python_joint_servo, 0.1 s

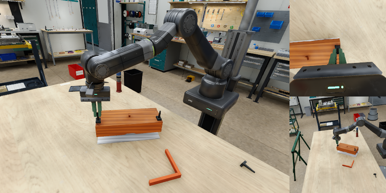R joints 11 66 40 -1 73 -68, 744 -209 173, 1 -1 -100, 84 -54 2, 7. Torso joints 503. Base. Camera 979 291 552, -64 -61 -48, -72 69 7
arm.servo_j([0.201, 1.155, 0.693, -0.014, 1.280, -1.192])
arm.gripper.move(0.007)
torso.move(0.503)
base.move(0.000, 0.000, 0.000)

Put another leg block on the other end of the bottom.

arm.servo_j([0.201, 1.155, 0.704, -0.014, 1.268, -1.192])
arm.gripper.move(0.000)
